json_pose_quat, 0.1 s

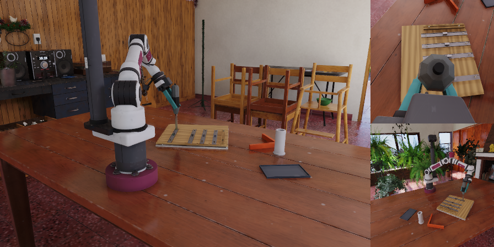R 466 199 143, 19 -53 -83, -94 -34 0, 34. Camera -596 -710 457, 75 60 -28, 63 -78 -1
{"arm": {"position": [0.466, 0.199, 0.143], "rotation": [0.169, 0.783, -0.549, 0.240], "gripper": 0.034}}

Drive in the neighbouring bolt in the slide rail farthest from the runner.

{"arm": {"position": [0.466, 0.199, 0.140], "rotation": [0.168, 0.783, -0.550, 0.240], "gripper": 0.020}}
